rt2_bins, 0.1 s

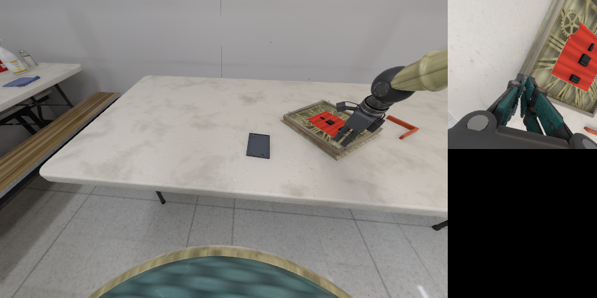R 640 -377 860, 23 -2 -97, 69 -70 18, 6. Base. Head 6 44. Camera 132 9 1262, 71 8 -70, 11 -99 0

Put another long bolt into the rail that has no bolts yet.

0 125 117 130 140 126 122 255 128 128 128 128 128
